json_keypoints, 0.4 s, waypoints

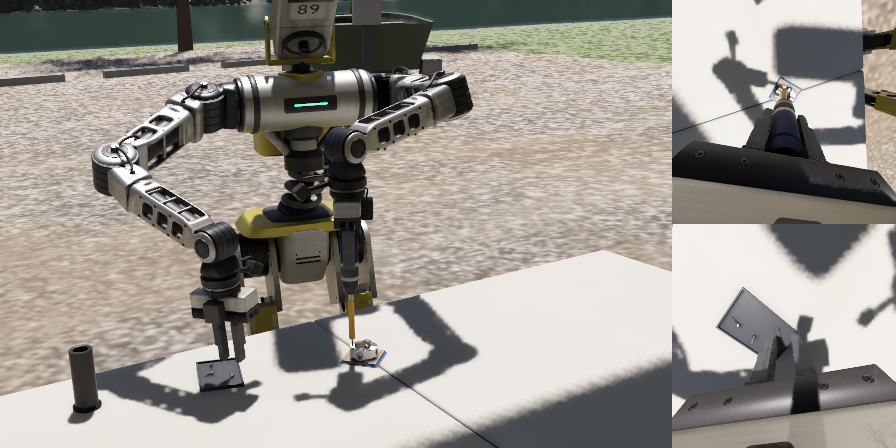R 485 -266 816, -1 7 -100, 66 75 5, 22. L 475 -39 960, 0 0 -100, -94 34 0, 33. Base. Camera 1839 -477 1435, -92 28 -27, 30 95 -3
{"right": {"points": [486.5, -274.3, 935.3, 471.5, -281.6, 814.6, 499.2, -249.9, 816.6]}, "left": {"points": [475.2, -39.2, 1079.7, 450.4, -29.7, 959.7, 499.9, -47.8, 959.7]}, "base": [0.0, 0.0, 0.000]}

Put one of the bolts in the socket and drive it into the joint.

{"right": {"points": [485.5, -274.5, 915.1, 473.4, -290.3, 795.1, 498.5, -259.4, 795.1]}, "left": {"points": [474.9, -39.4, 1080.8, 465.6, -35.5, 960.8, 484.3, -42.4, 960.8]}}
